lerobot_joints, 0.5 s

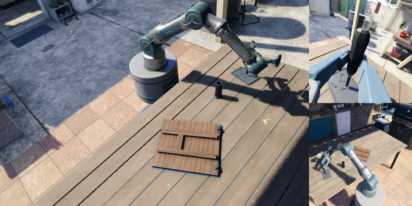R joints -10 50 78 60 92 47, 563 311 925, -47 80 -36, 86 51 0, 29. Torso joints 58. Base. Camera 1053 -800 1770, -57 40 -72, 69 71 -15
{"j1.pos": -9.8, "j2.pos": 49.6, "j3.pos": 78.2, "j4.pos": 60.4, "j5.pos": 92.0, "j6.pos": 47.1, "grip.pos": 32, "t1.pos": 57.6, "forward.pos": 0.0, "left.pos": 0.0, "turn_left.pos": 0.0}

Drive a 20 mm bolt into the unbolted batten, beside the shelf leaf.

{"j1.pos": -9.2, "j2.pos": 49.7, "j3.pos": 78.6, "j4.pos": 59.9, "j5.pos": 92.2, "j6.pos": 46.5, "grip.pos": 0, "t1.pos": 57.7, "forward.pos": 0.0, "left.pos": 0.0, "turn_left.pos": 0.0}
